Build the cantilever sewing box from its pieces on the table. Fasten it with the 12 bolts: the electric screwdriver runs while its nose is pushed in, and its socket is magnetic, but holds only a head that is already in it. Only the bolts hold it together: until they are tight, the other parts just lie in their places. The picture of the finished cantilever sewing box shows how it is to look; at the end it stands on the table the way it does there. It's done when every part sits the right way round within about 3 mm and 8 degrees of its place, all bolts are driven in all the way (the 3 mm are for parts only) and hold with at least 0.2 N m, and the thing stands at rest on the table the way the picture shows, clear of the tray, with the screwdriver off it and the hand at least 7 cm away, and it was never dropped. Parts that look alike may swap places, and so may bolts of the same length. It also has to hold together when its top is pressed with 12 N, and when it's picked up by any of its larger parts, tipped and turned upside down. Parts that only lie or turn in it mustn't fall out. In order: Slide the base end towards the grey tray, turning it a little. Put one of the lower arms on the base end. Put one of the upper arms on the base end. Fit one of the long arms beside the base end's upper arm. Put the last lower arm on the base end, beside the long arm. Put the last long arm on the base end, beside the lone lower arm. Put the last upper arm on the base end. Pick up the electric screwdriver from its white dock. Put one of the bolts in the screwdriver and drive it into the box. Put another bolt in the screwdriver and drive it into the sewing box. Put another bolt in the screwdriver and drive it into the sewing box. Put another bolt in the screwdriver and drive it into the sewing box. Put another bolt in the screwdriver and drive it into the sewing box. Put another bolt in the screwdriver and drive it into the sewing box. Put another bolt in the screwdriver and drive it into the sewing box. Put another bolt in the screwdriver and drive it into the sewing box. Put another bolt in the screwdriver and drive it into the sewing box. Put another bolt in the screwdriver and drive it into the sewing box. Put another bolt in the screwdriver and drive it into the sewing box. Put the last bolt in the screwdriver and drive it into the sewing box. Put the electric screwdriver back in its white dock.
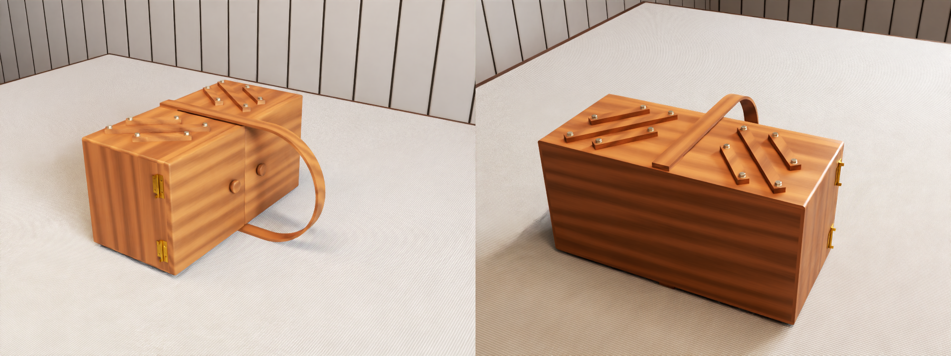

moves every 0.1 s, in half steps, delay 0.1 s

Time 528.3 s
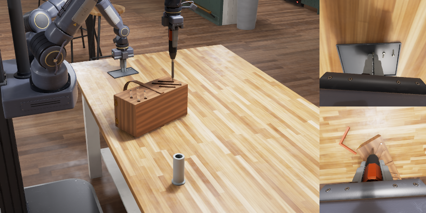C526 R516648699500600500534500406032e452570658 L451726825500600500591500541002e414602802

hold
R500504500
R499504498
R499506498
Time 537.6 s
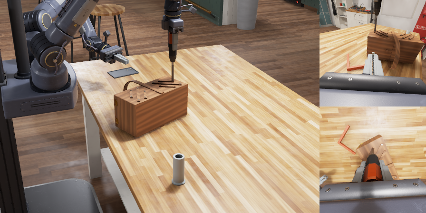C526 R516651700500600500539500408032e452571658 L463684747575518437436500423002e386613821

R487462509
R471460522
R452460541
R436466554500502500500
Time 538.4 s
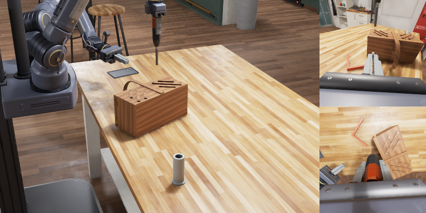C526 R496638717501600500537500407032e443564661 L463683747575518437436500423002e386613821

R425490564
R424490562500502500500
R423492563
R423496563500502500500
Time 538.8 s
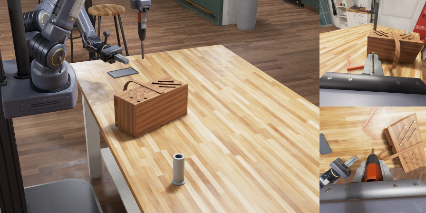C526 R480636732500600500536500407032e437562667 L463683747575518437436500423002e386613821

R434502555
R448504543500502500500
R465504528
R478502514
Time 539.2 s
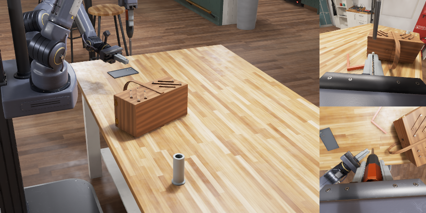C526 R467638744501600499534499406032e433562674 L463683747575518437436500423002e386613821

R484502508503500501500
R486502507
R487502505
R487502505
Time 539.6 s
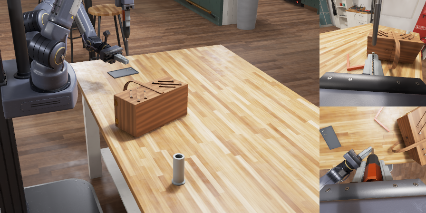C526 R464639746500600501534500406032e432562676 L463683747575518437436500423002e386613821

hold
hold
hold
hold
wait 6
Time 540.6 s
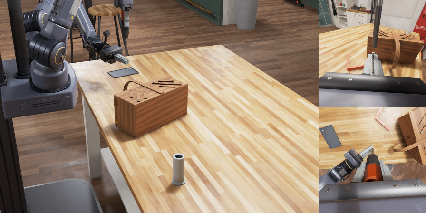C526 R463639747500600501534500406032e432562676 L463684747575518437436500423002e386613821

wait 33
L496494497
L496488497
L497484499
L499484498
L498486496
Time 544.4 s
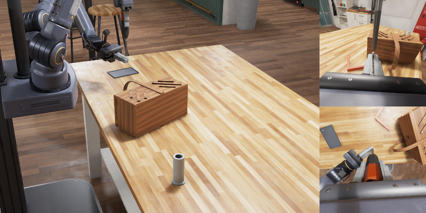C526 R463639747500600501534500406032e432562676 L463682747575518437436500423002e385611821

L496490497
L497494499
L499494498
R499496498499500498500
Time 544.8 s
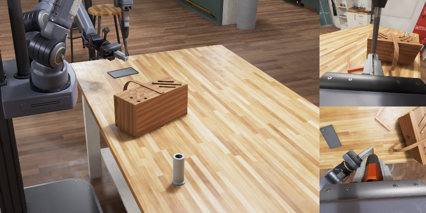C526 R463639747500600501534501406032e432562676 L463680747575518437436500423002e385608820

R498498496 L498496496499500498500
hold
hold
hold
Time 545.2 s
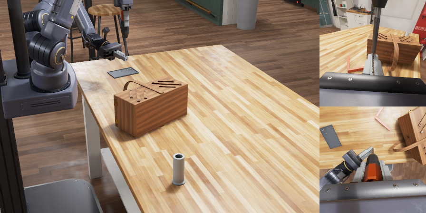C526 R462639747500600500534500406032e432562677 L463679747575518437436500423002e385609820

hold
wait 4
R499498498500494500500
R497498499500480500500
R496498497499468498500 L499498498
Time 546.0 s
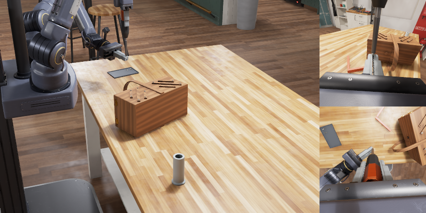C526 R463639747500600500538500408032e432562677 L463679747575518437436500423002e385609820

R496498497500464500500
R498498496500466500500
R498498496500466500500
R498498496500466500500
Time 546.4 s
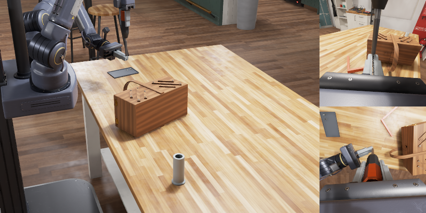C526 R462639747501600500561500421032e433563676 L463679747575517437436500423002e385609820

R498498496500466500500
R498500496500466500500
R498500496500466500500
R498498496500464500500
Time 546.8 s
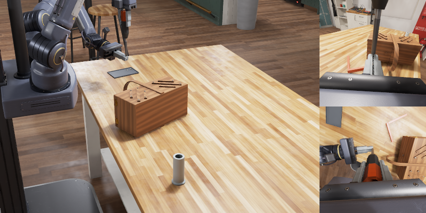C526 R462640747501600501580500440032e435563675 L463679747575517437436500423001e385609820

R498498496500464500500
R498498496498466501500
R496500497498466501500
R498500496500476500500
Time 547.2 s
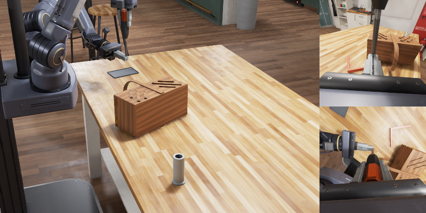C526 R462640747500600500593500464032e437564674 L463679747575517437436500423001e385609820

R498498496500500500500
R498498496500512500500
hold
R498498496500504500500
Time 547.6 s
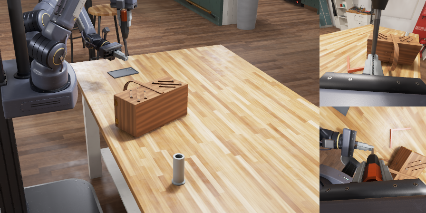C526 R462640747501600500594499465032e437564674 L463679747575518437436500423001e385609820

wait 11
L499498498500500500514
L499498498500500500510
hold
hold
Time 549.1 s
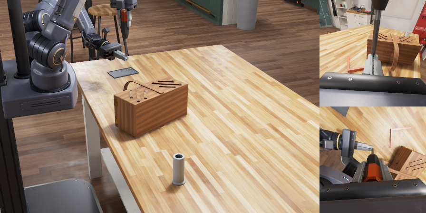C526 R462640747501600501593499464032e437564674 L463679747575517437436500423001e385609820

hold
R499496498
hold
hold
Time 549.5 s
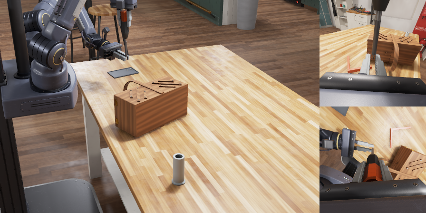C526 R462640747501600500593499464032e437564674 L463679747575517437436500423011e385609820

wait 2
L498502496
L498510496
L499518498
L499520498
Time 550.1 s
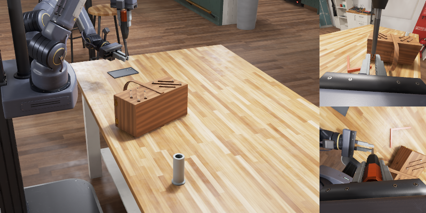C526 R462640747501600500593499464032e437564674 L463680747575517437436500423011e385610821

L496518497
hold
hold
hold
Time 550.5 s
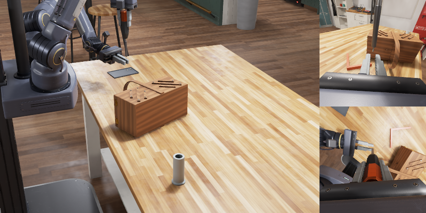C526 R462640747501600500593499464032e437564674 L462684747575517437436500423011e386613821

hold
hold
hold
hold
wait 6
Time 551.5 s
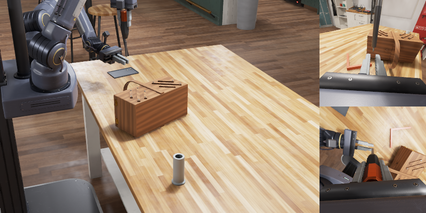C526 R462640747501600500593499464032e437564674 L462684747575517437436500423011e386613821

hold
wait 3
R500496496 L499500498502500499500
R507496487501508502500 L500500500513502495500
R516498475501520502500 L500504504528506492500
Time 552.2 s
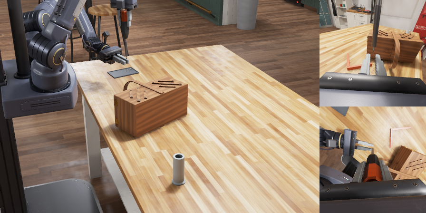C526 R462640747501600500593500464032e437564674 L462684747575518437435502424011e386613821

R533500455500530500500 L500508513546510485500
R548500441500536500500 L499512523560516480500
R562498429500542500500 L496514531568522478500
R564500424500540500500 L495516539566524479500
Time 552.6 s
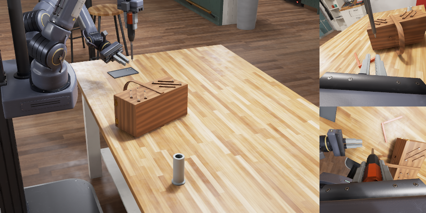C526 R471640737500600501582500442032e438563669 L462686752572532439431536438011e386606819

R566500420499540498500 L495520546568528480500
R567500422499540498500 L495522546567530481500
R568502423500540500500 L494522548563534483500
R570502422500540500500 L494522553561536483500
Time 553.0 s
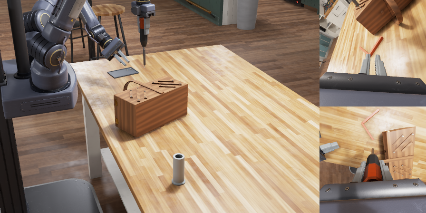C526 R486641720500600500560500420032e439562661 L462691762565552445430569482011e386596814

R567504426500538500500 L494520553560540484500
R559506433500532500500 L494522553559542487500
R543508448499520498500 L494524553557546488500
R525508466499510498500 L492524554555550489500
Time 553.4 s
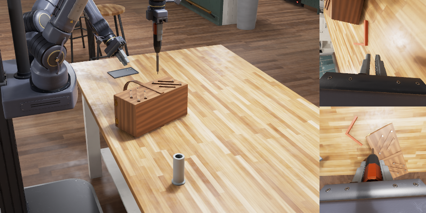C526 R501643705500600500536500407032e443563656 L461696775556569453441572536011e388589809

R510504485 L493524556553550490500
R502500495 L495524559553554493500
L494522557549556494500
L494522557547558495500
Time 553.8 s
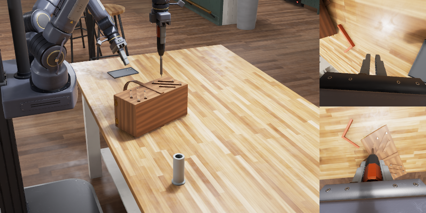C526 R503645702501600500534500406032e444564655 L460701788544582463471552580011e394586805

L494522557545560499500
L495522555541560501500e542504478
L493524556539564502500
L492524554539564505500
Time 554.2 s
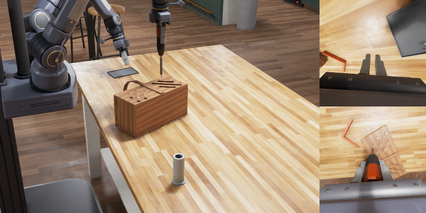C526 R503644702501600500534500406032e444564655 L459706800530592475514522597011e401586801

L493524556535566506500
L495520555531566508500
L494520553529566512500
L493520551527566513500
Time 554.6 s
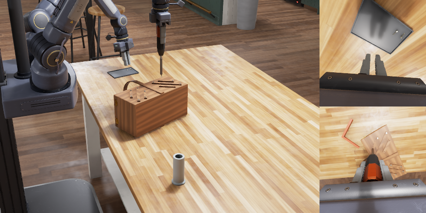C526 R503645702501600500534499406032e444564655 L458712813515598488561501579011e408590798

L493522551523562513500
L494524553519556515500
L496526543510532511500
L496524531504512503500
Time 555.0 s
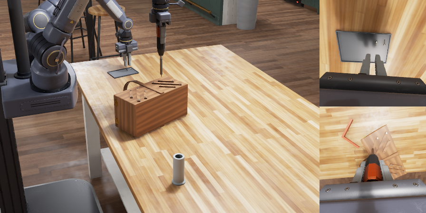C526 R503644702501600500534500406032e444564655 L457717824501600500589499545011e414596798

L497514515
L499502503
hold
L499498498
hold
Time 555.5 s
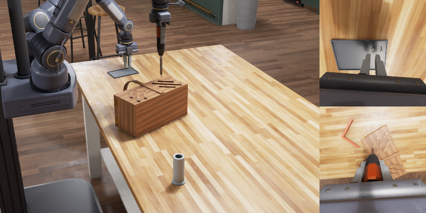C526 R503644702501600500534500406032e444564655 L457720828501600500590499544011e415600800

hold
hold
hold
hold
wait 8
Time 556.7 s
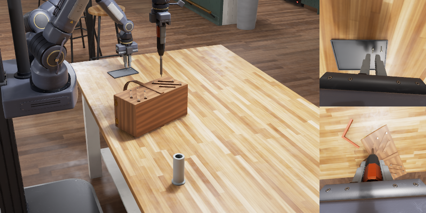C526 R503645702501600500534500406032e444564655 L457720828501600500590499544011e415600800

hold
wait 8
R495498496 L497504499500502500500
R490502494 L497510499500504500500
R488504495 L497514499
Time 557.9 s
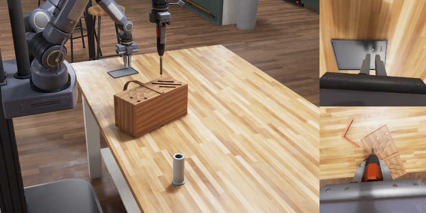C526 R503645702501600500534500406032e444564655 L457720828501600500590499543011e415601800

R491504496 L497512499500502500500
R494502497 L498508501
R496502497 L498504501
R497500499 L497504499
